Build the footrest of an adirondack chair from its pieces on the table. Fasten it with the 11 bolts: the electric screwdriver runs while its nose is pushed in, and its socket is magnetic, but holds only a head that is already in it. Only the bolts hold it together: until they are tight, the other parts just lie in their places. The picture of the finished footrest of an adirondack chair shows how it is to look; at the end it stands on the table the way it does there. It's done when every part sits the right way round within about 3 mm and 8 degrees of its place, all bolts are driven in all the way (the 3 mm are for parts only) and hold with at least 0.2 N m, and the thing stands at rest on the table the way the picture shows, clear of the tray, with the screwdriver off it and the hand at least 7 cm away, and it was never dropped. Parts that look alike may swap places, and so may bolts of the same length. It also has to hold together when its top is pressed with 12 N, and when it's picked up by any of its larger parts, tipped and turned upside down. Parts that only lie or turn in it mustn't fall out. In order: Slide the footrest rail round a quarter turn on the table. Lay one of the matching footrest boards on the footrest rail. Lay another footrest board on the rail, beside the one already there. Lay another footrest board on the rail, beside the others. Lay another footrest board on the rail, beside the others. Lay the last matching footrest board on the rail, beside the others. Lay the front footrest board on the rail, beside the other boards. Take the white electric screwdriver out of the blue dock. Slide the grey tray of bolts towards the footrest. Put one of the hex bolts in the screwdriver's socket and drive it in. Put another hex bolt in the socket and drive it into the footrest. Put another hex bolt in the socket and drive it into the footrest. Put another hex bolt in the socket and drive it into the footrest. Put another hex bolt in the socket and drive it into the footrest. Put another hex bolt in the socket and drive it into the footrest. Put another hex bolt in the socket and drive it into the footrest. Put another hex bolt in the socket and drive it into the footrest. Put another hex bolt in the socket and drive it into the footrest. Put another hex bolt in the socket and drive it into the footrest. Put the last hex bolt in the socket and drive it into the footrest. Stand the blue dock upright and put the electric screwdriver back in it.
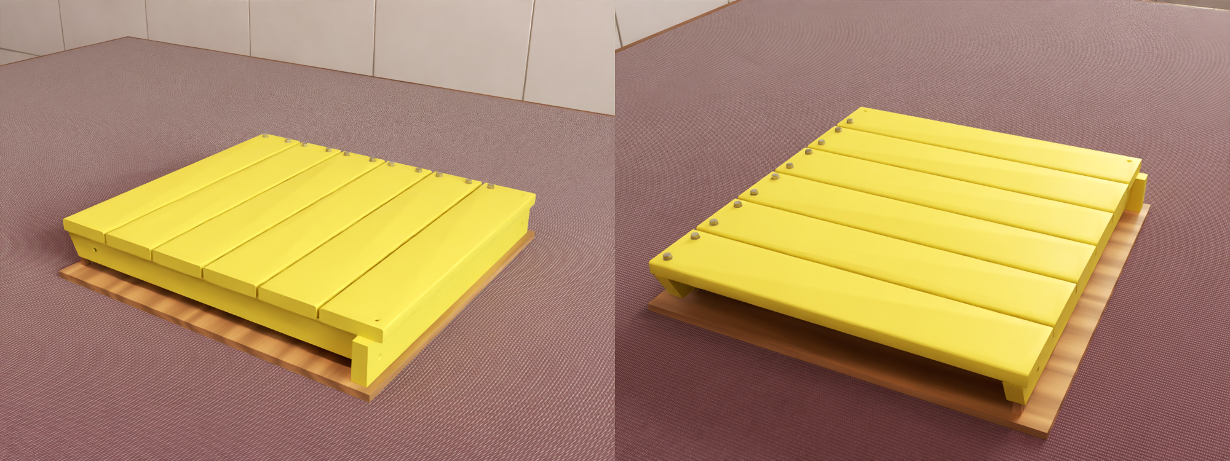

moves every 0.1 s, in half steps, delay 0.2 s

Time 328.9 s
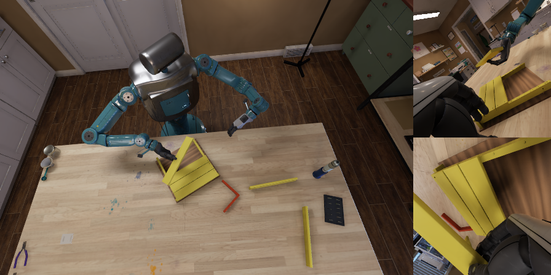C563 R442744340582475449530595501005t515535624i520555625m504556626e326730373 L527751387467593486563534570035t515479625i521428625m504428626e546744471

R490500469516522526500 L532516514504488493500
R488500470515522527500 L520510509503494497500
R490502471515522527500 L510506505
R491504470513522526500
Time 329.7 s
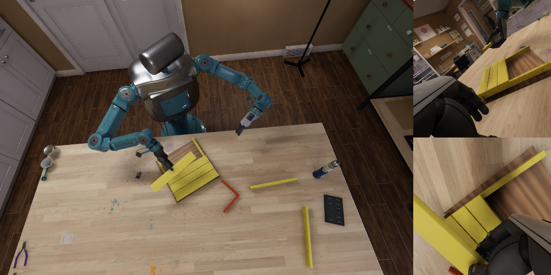C563 R437747326563518425495598520005t515535624i520555625m504556626e342728361 L535755390472595487557528577035t515479625i521428625m504428626e547744476

R495500477511516520500
R495500483507512516500
R498500489504510510500
R499502493503506506500
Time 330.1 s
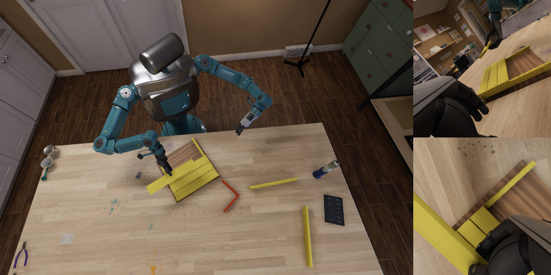C563 R435747321550533420483594529005t515535624i520555625m504556626e351726357 L535755390472595487557528577035t515479625i521428625m504428626e547744476

hold
hold
hold
hold
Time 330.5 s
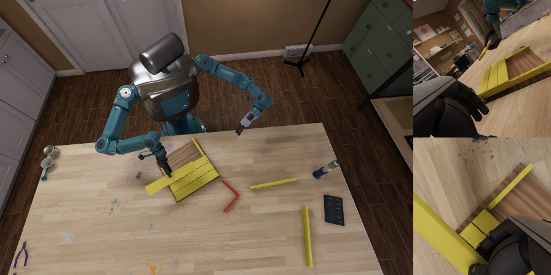C563 R435748320547536420482593531005t515535624i520555625m504556626e353726356 L535755390472595487557528577035t515479625i521428625m504428626e547744476

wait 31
B497503500
B489511501
B477522502
R501494507500500500500 B467531503
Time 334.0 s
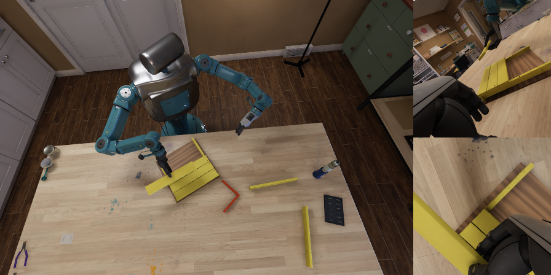C563 R435748321547536420482593531005t515535624i520555625m504556626e353726358 L535755391472595487557527577035t515479625i521428625m504428626e548744479

Ri500489496 B462536503
B463536502
B467532502
Ri499490496 B476524502
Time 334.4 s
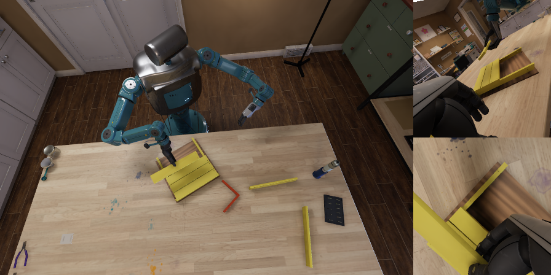C563 R441748341548536420482593531005t515535624i521556625m504556626e360726378 L541755412472595486557528578035t515479625i521428625m504428626e554744500

B488512501
hold
hold
hold
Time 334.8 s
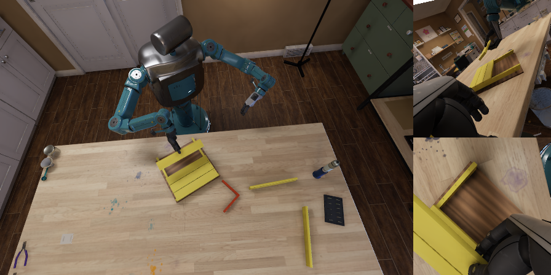C563 R446747354548536420481593530005t515535624i521556625m504556626e363726388 L545755425472595486556528578035t515479625i521428625m504428626e556744510

hold
hold
hold
hold
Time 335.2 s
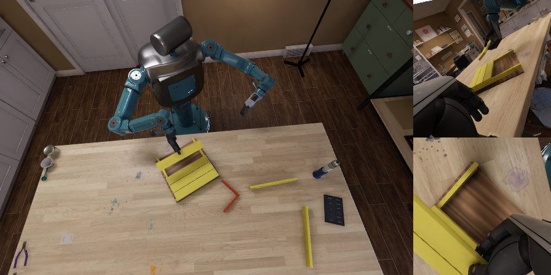C563 R445748353548536420481593531005t515535624i521556625m504556626e363726387 L545755424472595486556528578035t515479625i521428625m504428626e556744510

hold
hold
Rt502516495
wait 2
Rt501516494
